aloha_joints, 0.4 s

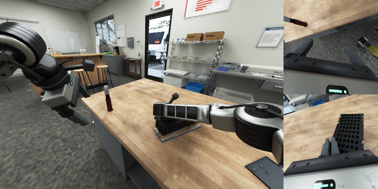R joints 90 -1 -115 62 -142 81 110, 655 -63 124, 78 -43 -46, -49 -87 0, 6. L joints 98 76 -60 134 -83 102 -2, 347 281 289, 42 0 -91, -78 -51 -36, 108. Torso joints 334. Base. Camera 129 22 477, 87 22 -45, 24 -97 0
[1.705, 1.333, -1.041, 2.343, -1.452, 1.786, -0.027, 0.98, 1.576, -0.020, -2.000, 1.091, -2.486, 1.410, 1.913, 0.06, 0.334, 0.000, 0.000, 0.000]

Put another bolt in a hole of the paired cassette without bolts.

[1.705, 1.333, -1.041, 2.343, -1.453, 1.786, -0.028, 0.98, 1.576, -0.020, -2.000, 1.091, -2.486, 1.410, 1.912, 0.18, 0.334, 0.000, 0.000, 0.000]
